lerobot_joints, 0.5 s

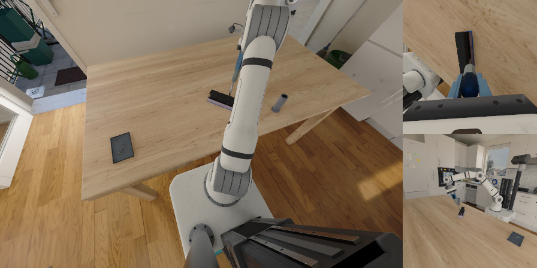R joints 33 41 66 6 97 -75, 547 -289 953, -28 30 -91, 60 -69 -41, 29. Torso joints 375. Base. Camera -13 126 1391, 48 -18 -86, -35 -94 0
{"j1.pos": 32.9, "j2.pos": 40.6, "j3.pos": 65.8, "j4.pos": 5.7, "j5.pos": 97.2, "j6.pos": -74.8, "grip.pos": 26, "t1.pos": 375.4, "forward.pos": 0.0, "left.pos": 0.0, "turn_left.pos": 0.0}

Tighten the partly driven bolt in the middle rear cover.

{"j1.pos": 32.6, "j2.pos": 37.3, "j3.pos": 69.5, "j4.pos": 5.1, "j5.pos": 93.9, "j6.pos": -74.5, "grip.pos": 0, "t1.pos": 375.6, "forward.pos": 0.0, "left.pos": 0.0, "turn_left.pos": 0.0}
